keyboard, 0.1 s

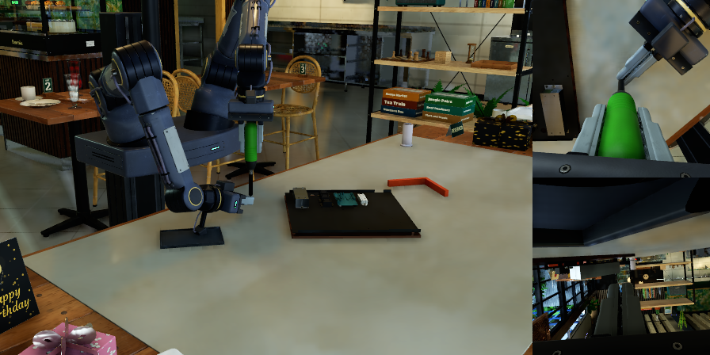R -46 499 1381, 63 28 72, -75 0 66, 2. L -37 359 1390, -1 100 0, -100 -1 7, 31. Base. Camera 546, 0 30 95, 100 -1 0

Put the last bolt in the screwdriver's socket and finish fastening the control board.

R> x2 L> x31
